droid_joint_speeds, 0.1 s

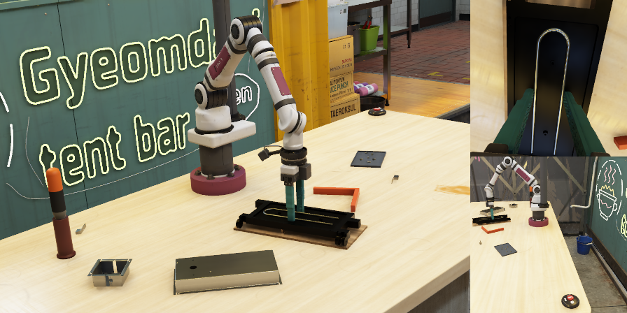R joints 11 41 104 -11 41 -39, 397 -78 42, 0 0 -100, -30 95 0, 44. Camera 1545 -1274 748, -72 63 -31, 67 74 -7

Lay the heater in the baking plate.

[0.01, 0.00, 0.00, 0.02, 0.00, -0.02, 0.27]
